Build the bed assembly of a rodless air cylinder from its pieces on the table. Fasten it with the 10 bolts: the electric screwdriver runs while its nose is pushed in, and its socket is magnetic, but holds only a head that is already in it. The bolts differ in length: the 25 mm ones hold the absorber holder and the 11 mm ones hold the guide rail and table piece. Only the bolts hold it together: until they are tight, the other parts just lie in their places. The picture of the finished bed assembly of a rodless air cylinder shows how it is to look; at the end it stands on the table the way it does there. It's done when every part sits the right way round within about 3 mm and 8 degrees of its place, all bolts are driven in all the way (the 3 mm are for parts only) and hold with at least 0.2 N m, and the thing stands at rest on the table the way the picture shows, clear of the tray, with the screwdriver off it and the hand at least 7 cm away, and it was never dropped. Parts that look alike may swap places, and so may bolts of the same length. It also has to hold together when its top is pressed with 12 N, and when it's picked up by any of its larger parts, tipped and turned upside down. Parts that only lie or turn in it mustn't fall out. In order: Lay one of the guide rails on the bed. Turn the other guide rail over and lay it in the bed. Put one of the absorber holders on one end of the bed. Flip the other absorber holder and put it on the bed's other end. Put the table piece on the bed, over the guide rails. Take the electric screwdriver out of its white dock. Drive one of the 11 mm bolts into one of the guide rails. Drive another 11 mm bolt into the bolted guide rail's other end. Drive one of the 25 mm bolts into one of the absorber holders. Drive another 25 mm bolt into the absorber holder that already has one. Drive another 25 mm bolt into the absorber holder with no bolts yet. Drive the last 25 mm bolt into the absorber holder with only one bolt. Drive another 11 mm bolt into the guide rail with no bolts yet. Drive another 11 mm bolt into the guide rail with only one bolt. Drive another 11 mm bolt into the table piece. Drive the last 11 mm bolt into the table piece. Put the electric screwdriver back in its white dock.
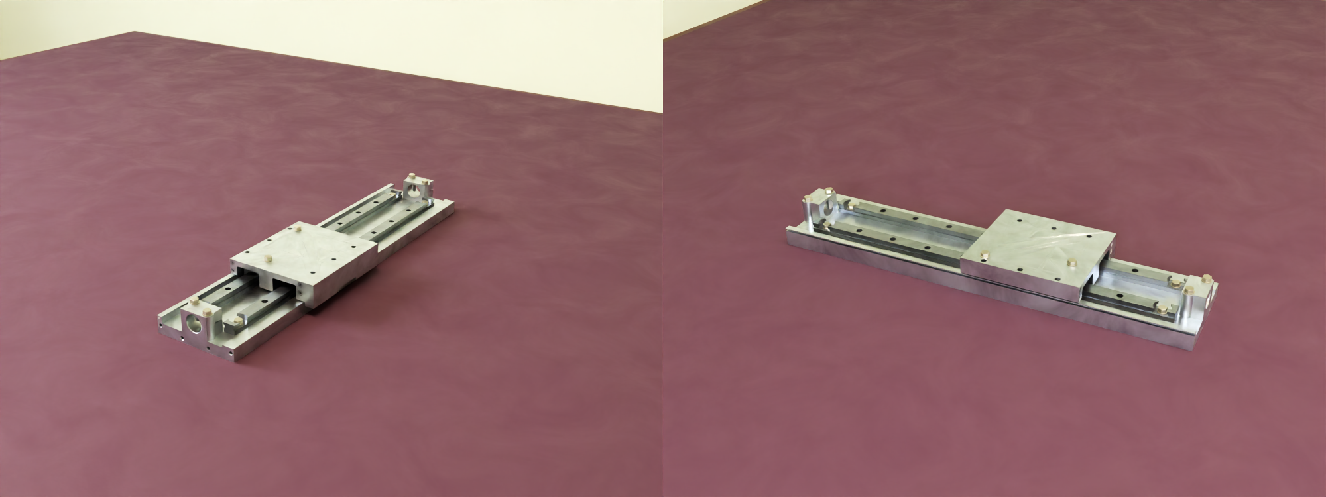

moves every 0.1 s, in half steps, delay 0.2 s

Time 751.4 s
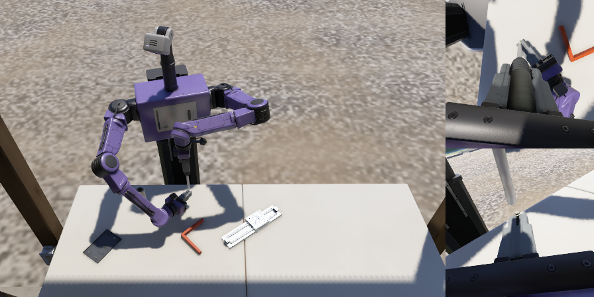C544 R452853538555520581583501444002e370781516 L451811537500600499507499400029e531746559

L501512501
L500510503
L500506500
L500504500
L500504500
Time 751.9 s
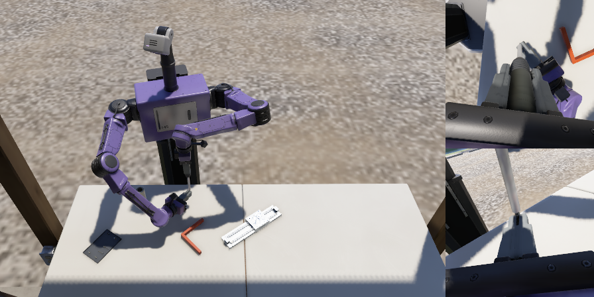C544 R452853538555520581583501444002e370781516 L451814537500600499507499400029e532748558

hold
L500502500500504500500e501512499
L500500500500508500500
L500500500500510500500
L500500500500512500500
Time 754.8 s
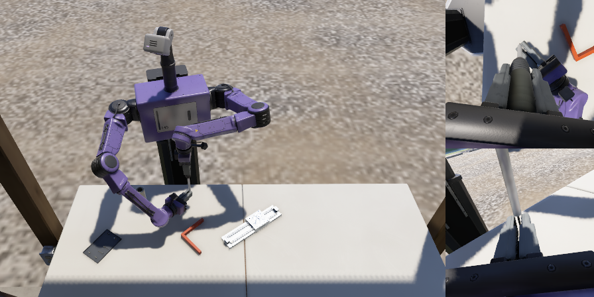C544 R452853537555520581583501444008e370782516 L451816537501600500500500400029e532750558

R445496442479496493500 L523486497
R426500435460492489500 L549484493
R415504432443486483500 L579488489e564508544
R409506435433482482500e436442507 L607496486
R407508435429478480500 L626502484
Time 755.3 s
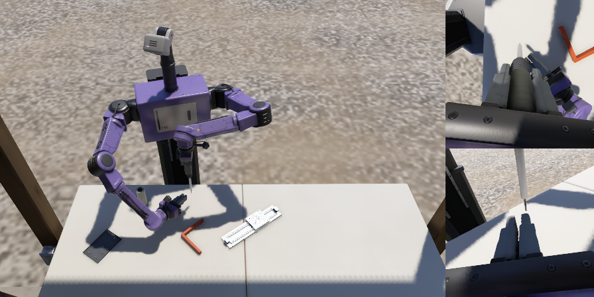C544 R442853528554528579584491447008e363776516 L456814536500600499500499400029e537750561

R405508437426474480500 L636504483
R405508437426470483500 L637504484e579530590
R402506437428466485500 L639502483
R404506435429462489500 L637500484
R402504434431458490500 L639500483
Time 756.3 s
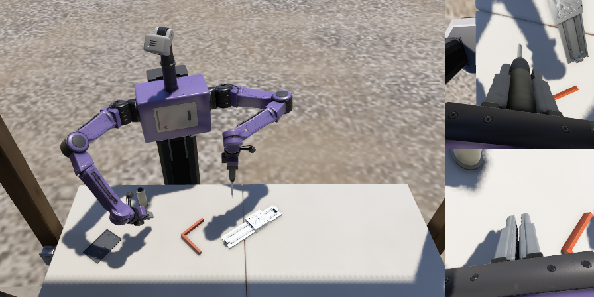C544 R403856502536582544585451521008e339757525 L508815529500600499500499400029e563760595

R401504432441446509500 L640502481
R401502432443444511500 L640502481
R399502431445444516500 L634508484
R397504428448444518500e463498531 L626518484
R397514428455450520500 L606528487
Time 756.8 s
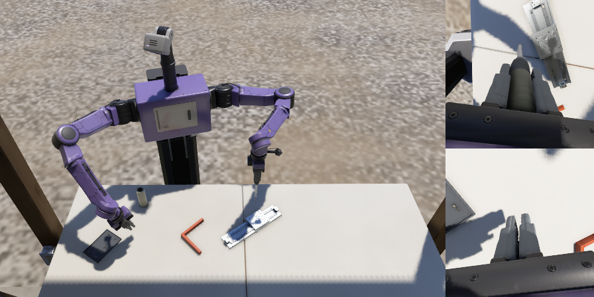C544 R383857488521596517569473567008e330754532 L536816525500600500500500400029e566763604

R399532431468462516500 L579530489
R412544441480476511500 L549526493
R431548453
R453538470 L510506499
R475522483
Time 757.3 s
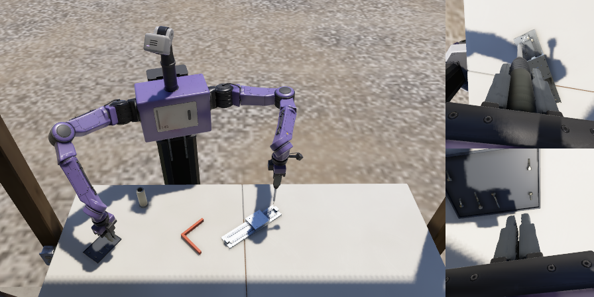C544 R364862474510599496548499588008e326757534 L554821523500600500500500400029e566765606

hold
R497502500
hold
hold
hold
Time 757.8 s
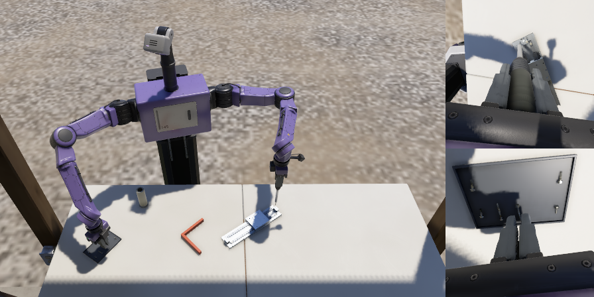C544 R360866471509600495547500588008e327759533 L555822523500600499500499400029e566765606

hold
hold
hold
hold
hold
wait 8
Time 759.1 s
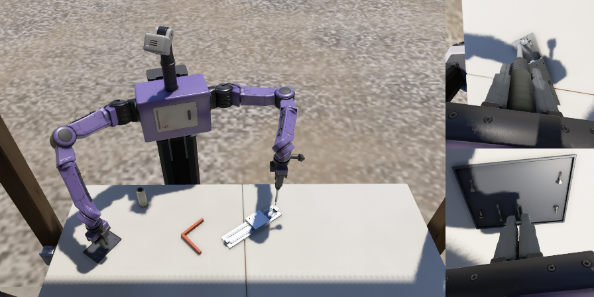C544 R360866471509600495547500588008e327759533 L555821523500600499500499400029e566765606

hold
hold
hold
hold
hold
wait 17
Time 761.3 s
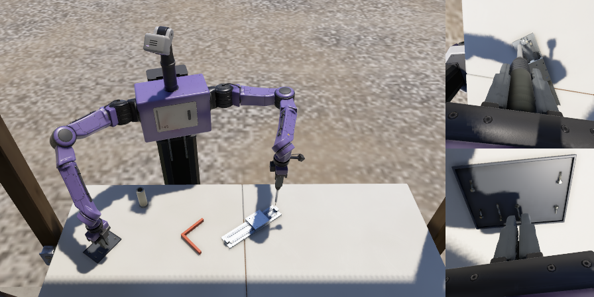C544 R360866471509600495547500588008e327759533 L555821523500600499500499400029e566765606

hold
hold
hold
hold
hold
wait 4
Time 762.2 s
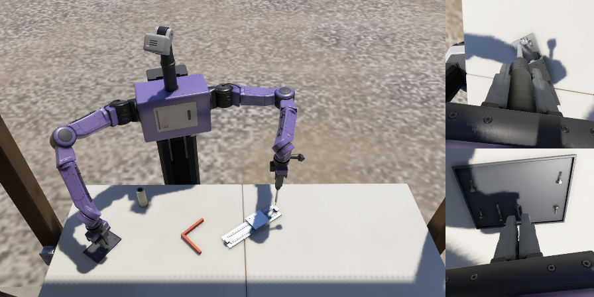C544 R360866471509600495547500588008e327759533 L555821523500600499500499400029e566765606

hold
hold
hold
hold
hold
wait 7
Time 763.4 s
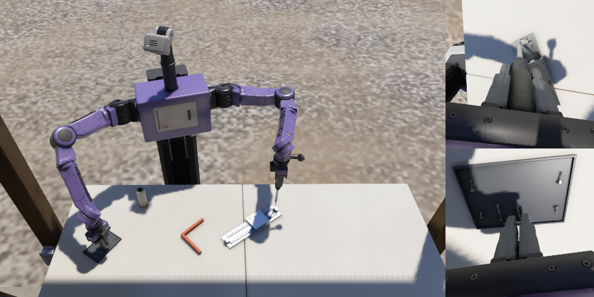C544 R360866471509600495547500588008e327759533 L555821523500600499500499400029e566765606

hold
hold
hold
hold
hold
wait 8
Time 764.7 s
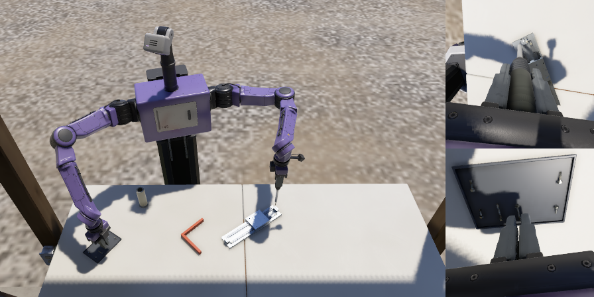C544 R360866471509600495547500588008e327759533 L555821523500600499500499400029e566765606

hold
hold
hold
hold
hold
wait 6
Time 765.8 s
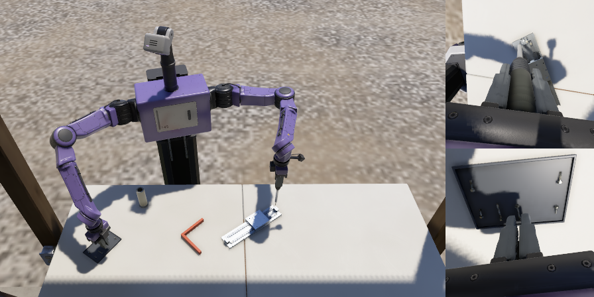C544 R360866471509600495547500588008e327759533 L555821523500600499500499400029e566765606

hold
hold
hold
hold
hold
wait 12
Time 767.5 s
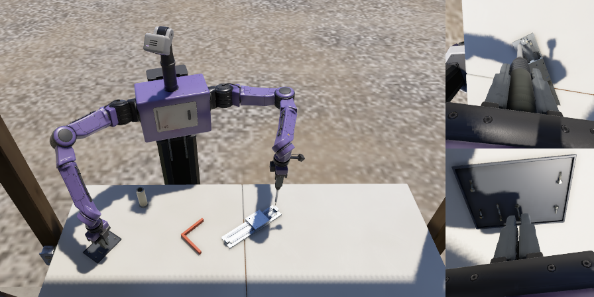C544 R360866471509600495547500588008e327759533 L555821523500600499500499400029e566765606

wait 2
L500504500
L499510499
L499514499e500512497
L500514500
L500510500
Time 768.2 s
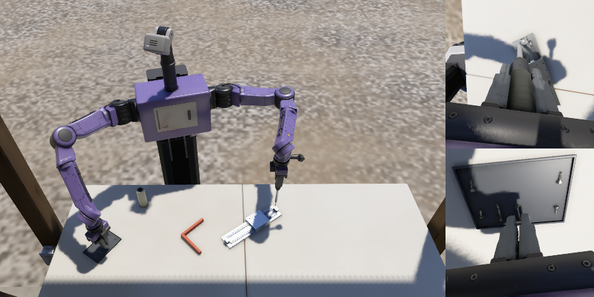C544 R360866471509600495547500588008e327759533 L555823523500600500500500400029e566765606

L501506501
L500504500
L500504500
L500504500
L500504500
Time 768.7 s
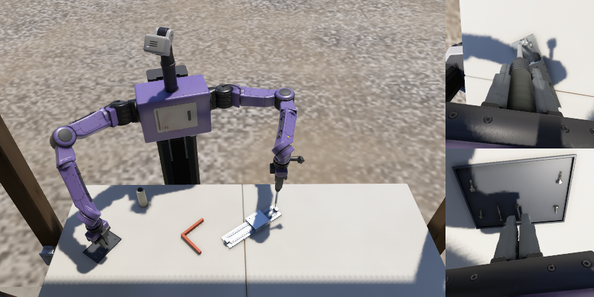C544 R360866471509600495547500588008e327760533 L555825523500600499500499400029e566767606

hold
hold
L500498500
hold
hold
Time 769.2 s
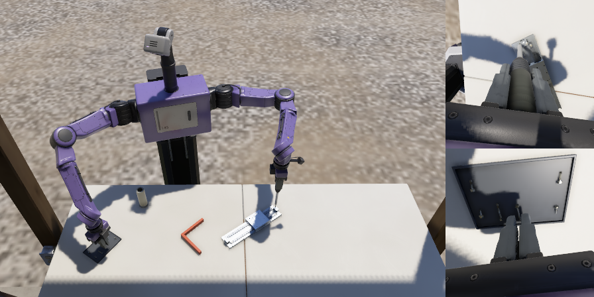C544 R360866471509600495547500588008e327760533 L555826523500600499500499400029e566767606

hold
hold
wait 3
L500500500
L500508500
L500516500
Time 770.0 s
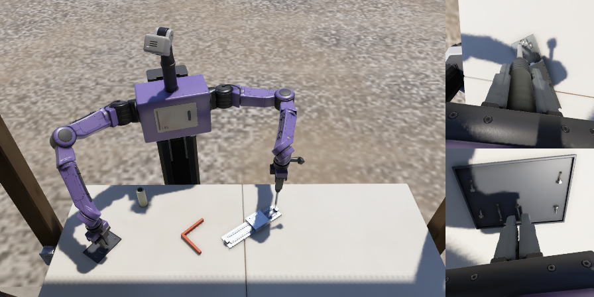C544 R360866471509600495547500588008e327760533 L555826523500600500500500400029e566767606

L500522500
L500520500
L499516501
L499512501
L499510501
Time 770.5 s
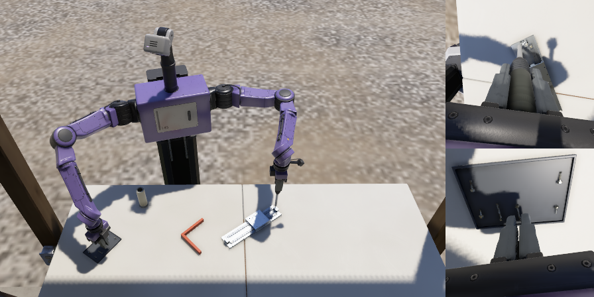C544 R360866471509600495547500588008e327760533 L555829523500600500500500400029e566768605

hold
L500512500
hold
L500510500
hold
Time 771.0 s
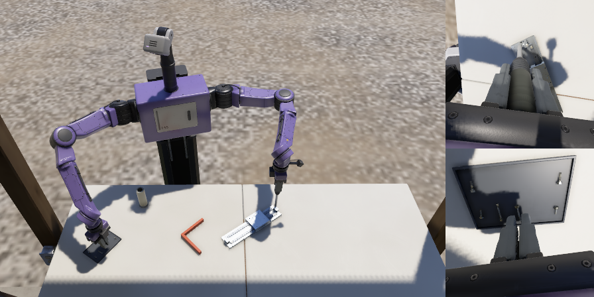C544 R359866471509600495547500588008e327760533 L555830523501600499500499400029e566768605

hold
L500508500
hold
hold
L500508500
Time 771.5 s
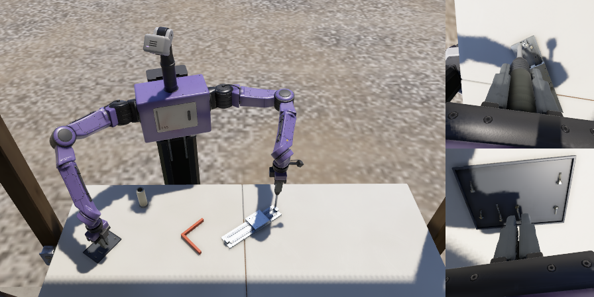C544 R359866471509600495547500588008e327760533 L555830523501600499500499400029e566768605

hold
hold
L500508500
hold
L500510500
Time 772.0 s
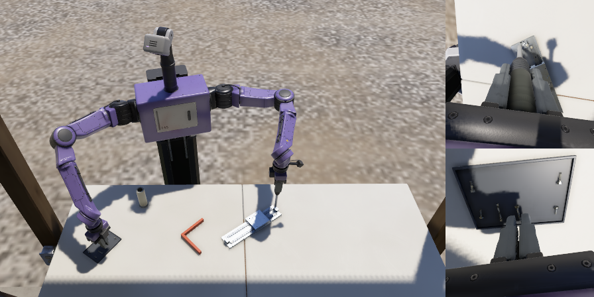C544 R359866471509600495547500588008e327760533 L555831523501600500500500400029e566768605

hold
hold
hold
hold
hold
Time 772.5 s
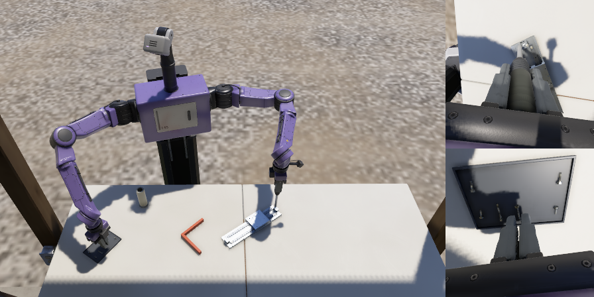C544 R359866471509600495547500588008e327760533 L555831523501600499500499400029e566768605

hold
hold
hold
hold
L500508500
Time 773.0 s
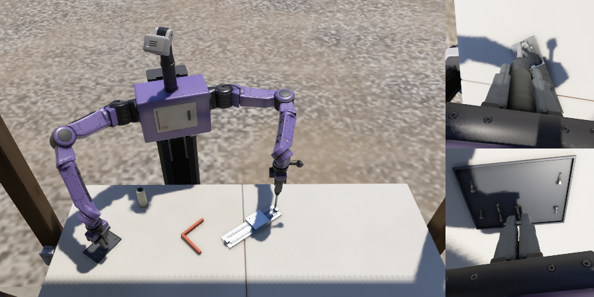C544 R359866471509600495547500588008e327760533 L555831523501600499500499400029e566768605

hold
hold
L500508500
hold
hold
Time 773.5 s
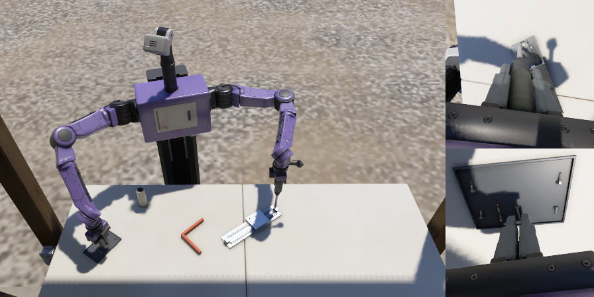C544 R359866471509600495547500588008e327760533 L555831523501600499500499400029e566768605

L500508500
hold
hold
L500508500
L500510500
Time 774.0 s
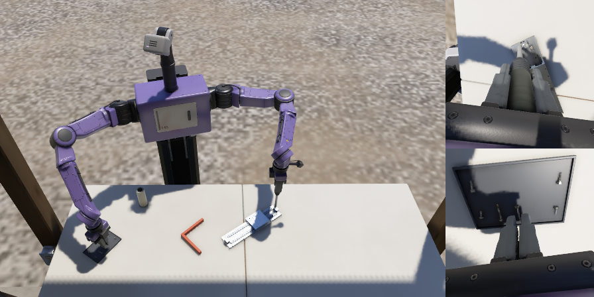C544 R359866471509600495547500588008e327760533 L555831523501600499500499400029e566768605

hold
hold
hold
hold
hold
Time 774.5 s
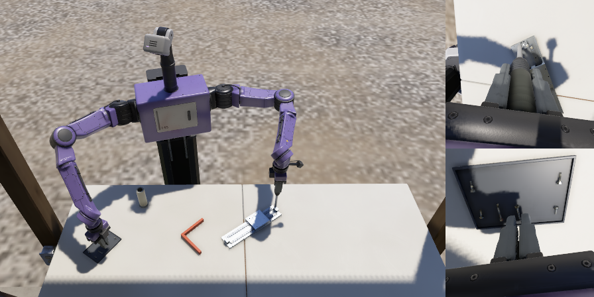C544 R359866471509600495547500588008e327760533 L555831523501600499500499400029e566768605

hold
hold
hold
L500510500
hold
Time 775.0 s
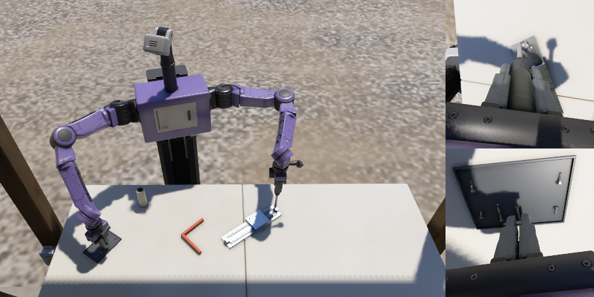C544 R359866471509600495547500588008e327760533 L555831523501600499500499400029e566768605

hold
hold
hold
hold
hold
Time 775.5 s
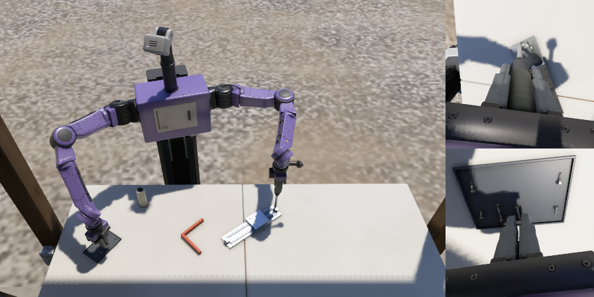C544 R359866471509600495547500588008e327760533 L555832523501600499500500400029e566768605

hold
hold
hold
hold
L500510500
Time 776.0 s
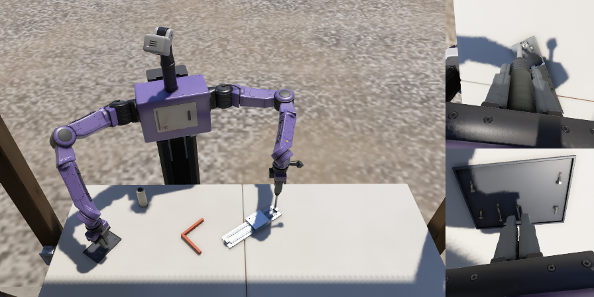C544 R359866471509600495547500588008e327760533 L555832523501600499500499400029e566768605

hold
hold
hold
hold
hold
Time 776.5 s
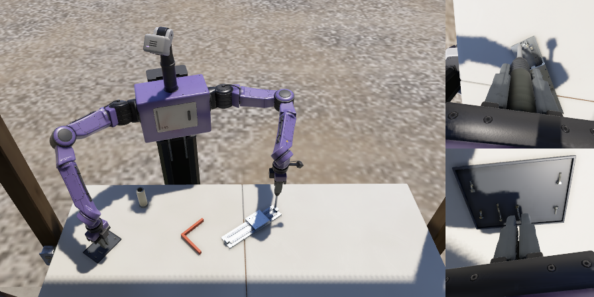C544 R359866471509600495547500588008e327760533 L555832523501600499500499400029e566768605

hold
hold
hold
hold
hold
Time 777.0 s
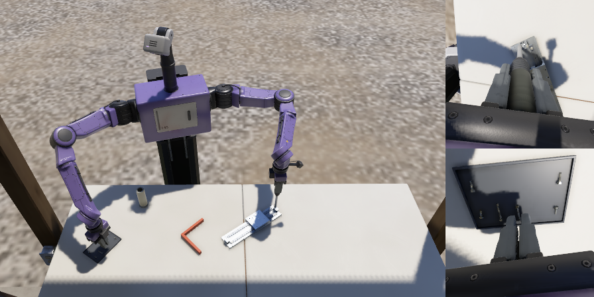C544 R359866471509600495547500588008e327760533 L555832523501600499500499400029e566768605

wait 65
R501504499 L500502500
R500508500 L500492500
R501516499 L500478500
R501524499 L501462501
R501526499 L500448500
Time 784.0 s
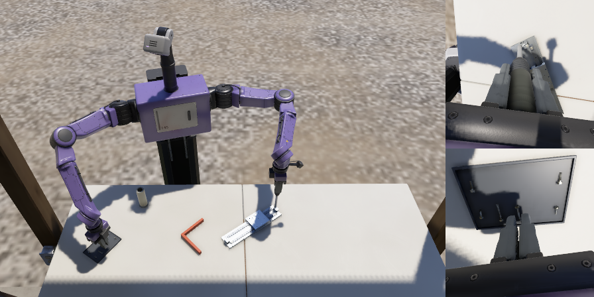C544 R359866471509600495547500588008e327760533 L555831523501600500500500400029e566768605

R500524500 L499442501
R499518501 L499456501
R500514500 L500474500
hold
R500506500 L500496500
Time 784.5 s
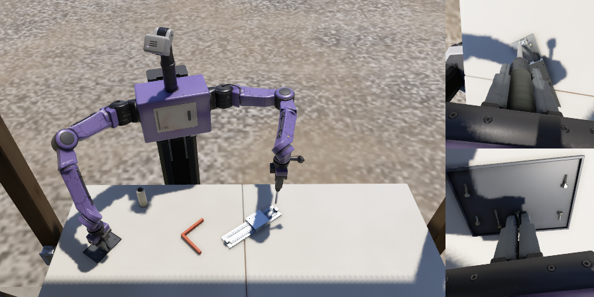C544 R360871471509600495547500588008e329762531 L555823523501600499500499400029e566766606

hold
hold
hold
hold
hold
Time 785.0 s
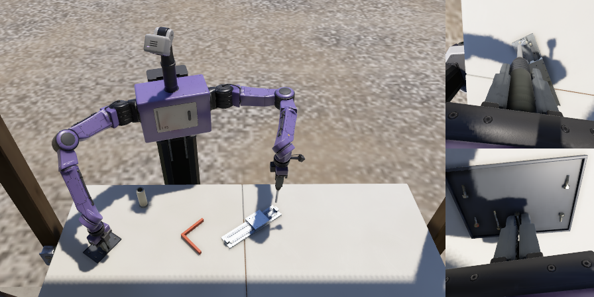C544 R360872471508600495547500588008e329762531 L555822523500600499500499400029e566765606

hold
hold
hold
hold
hold
hold
hold
R500504500500500500492
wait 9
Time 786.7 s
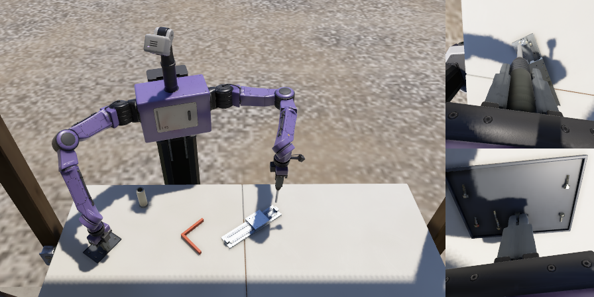C544 R360872471508600495547500588002e329762531 L555822523500600499500499400029e566765606

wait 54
R499502501
R499488501 L497486500
R501470501501502499500 L492468500
R521450513508510494500 L469452500
R548440528521524490500e497478506 L442444502500498500500
R578448544534538486500 L412448500500498500500e496486479
R601462555544548484500 L395456497
R615474561551552483500 L381464495500498500500
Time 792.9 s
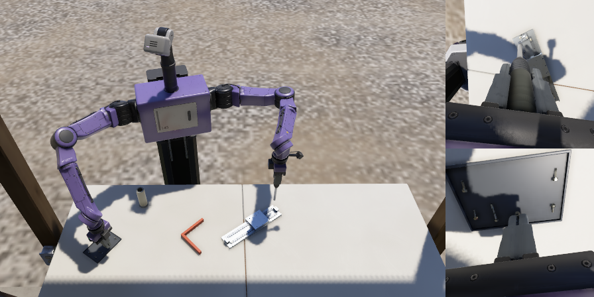C544 R364864473511599500554494584002e328758532 L550815523501600499500499400029e566763605

R620478563555554484500 L376470495
R622478565558554487500 L371470496500496500500
R622476565558554490500e549510467 L371470499e480476443
R620476563559552494500 L371468499
R620476563562550497500 L371468496500498503500
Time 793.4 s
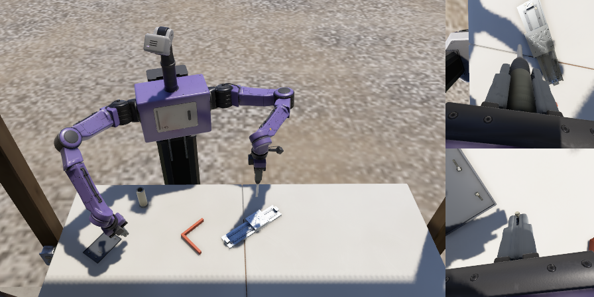C544 R386859486526593527577463552002e338757526 L526808522501600499502499400029e563758595

R622476562565548500500 L371470496
R622474562566546504500 L371472496499498501500e457466429
R622474562568544506500 L371472496
R622472562568540508500e561536476 L371470496499496501500
R619472562569538510500 L371470496
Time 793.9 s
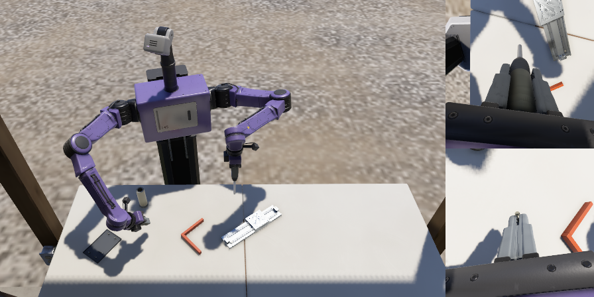C544 R410854498540575553587451505002e350761519 L500803521501600499504499400029e555752582

R619470562572534513500 L371472496
R617470561572532515500 L376476497500498500500e426464432
R617472558574528517500 L380482499
R613474556572522518500 L388492499
R609474555569518518500 L398502497e432488449
